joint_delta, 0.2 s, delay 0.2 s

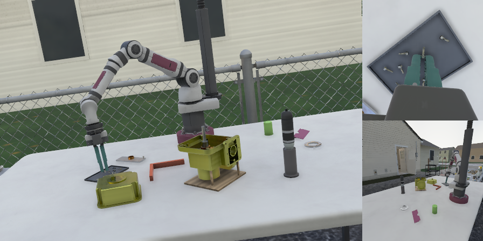R joints 54 52 83 -1 52 -91, 310 -366 792, 13 8 -99, 24 -97 -5, 6. Camera 1689 -28 1258, -97 -2 -23, 2 99 -14

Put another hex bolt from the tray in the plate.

R570492509581586584494
